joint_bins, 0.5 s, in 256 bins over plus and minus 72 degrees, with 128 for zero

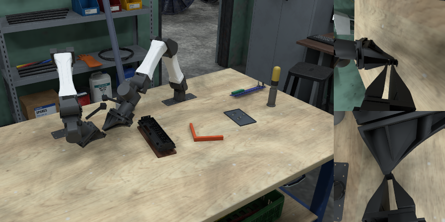R joints -16 2 130 64 63 57, 252 -242 55, -12 50 -86, 97 23 0, 13. L joints 63 28 98 7 80 81, 245 -218 79, 17 -72 -67, -15 65 -74, 10. Camera 1456 -687 853, -74 48 -48, 54 84 0

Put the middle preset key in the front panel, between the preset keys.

128 128 128 128 128 128 33 128 131 126 127 128 128 36
